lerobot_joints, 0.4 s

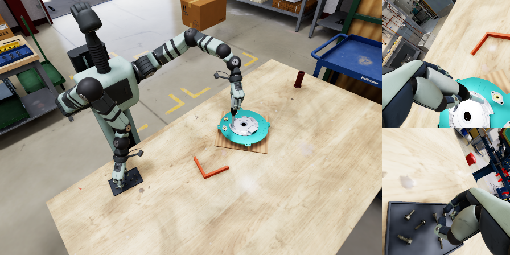R joints 131 -10 22 125 46 2 77, 424 -208 24, -1 0 -100, 55 -84 0, 4, tips 14 27 90, 15 52 92, 5 37 62, -8 34 55. L joints 140 57 36 77 42 -35 -84, 560 393 207, -1 -8 -100, -89 46 -3, 28, tips 13 -19 105, 20 -59 105, 5 -59 105, -9 -36 47. Torso joints 631. Base. Camera 1116 -308 983, -55 42 -72, 66 75 -7
{"right_j1.pos": 131.4, "right_j2.pos": -10.0, "right_j3.pos": 21.9, "right_j4.pos": 125.4, "right_j5.pos": 45.9, "right_j6.pos": 2.3, "right_j7.pos": 76.8, "right_grip.pos": 6, "right_thumb_x.pos": 14.4, "right_thumb_y.pos": 27.1, "right_thumb_z.pos": 90.4, "right_index_x.pos": 14.9, "right_index_y.pos": 51.8, "right_index_z.pos": 91.6, "right_middle_x.pos": 5.2, "right_middle_y.pos": 36.6, "right_middle_z.pos": 62.5, "right_ring_x.pos": -8.2, "right_ring_y.pos": 34.0, "right_ring_z.pos": 55.3, "left_j1.pos": 140.4, "left_j2.pos": 56.5, "left_j3.pos": 35.8, "left_j4.pos": 77.3, "left_j5.pos": 42.2, "left_j6.pos": -35.3, "left_j7.pos": -83.5, "left_grip.pos": 34, "left_thumb_x.pos": 12.9, "left_thumb_y.pos": -19.1, "left_thumb_z.pos": 104.6, "left_index_x.pos": 20.2, "left_index_y.pos": -59.5, "left_index_z.pos": 105.2, "left_middle_x.pos": 5.4, "left_middle_y.pos": -59.4, "left_middle_z.pos": 105.4, "left_ring_x.pos": -8.5, "left_ring_y.pos": -36.0, "left_ring_z.pos": 47.0, "t1.pos": 630.6, "forward.pos": 0.0, "left.pos": 0.0, "turn_left.pos": 0.0}

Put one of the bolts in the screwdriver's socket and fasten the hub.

{"right_j1.pos": 131.4, "right_j2.pos": -10.0, "right_j3.pos": 21.9, "right_j4.pos": 125.2, "right_j5.pos": 45.9, "right_j6.pos": 2.1, "right_j7.pos": 76.7, "right_grip.pos": 6, "right_thumb_x.pos": 13.9, "right_thumb_y.pos": 26.3, "right_thumb_z.pos": 90.5, "right_index_x.pos": 14.5, "right_index_y.pos": 51.9, "right_index_z.pos": 91.6, "right_middle_x.pos": 5.6, "right_middle_y.pos": 36.7, "right_middle_z.pos": 61.8, "right_ring_x.pos": -8.2, "right_ring_y.pos": 34.0, "right_ring_z.pos": 55.4, "left_j1.pos": 139.4, "left_j2.pos": 57.2, "left_j3.pos": 35.6, "left_j4.pos": 77.8, "left_j5.pos": 41.1, "left_j6.pos": -34.5, "left_j7.pos": -83.6, "left_grip.pos": 17, "left_thumb_x.pos": 12.9, "left_thumb_y.pos": -28.8, "left_thumb_z.pos": 102.6, "left_index_x.pos": 19.0, "left_index_y.pos": -57.8, "left_index_z.pos": 104.1, "left_middle_x.pos": 5.4, "left_middle_y.pos": -51.4, "left_middle_z.pos": 102.4, "left_ring_x.pos": -8.5, "left_ring_y.pos": -36.0, "left_ring_z.pos": 46.9, "t1.pos": 630.7, "forward.pos": 0.0, "left.pos": 0.0, "turn_left.pos": 0.0}
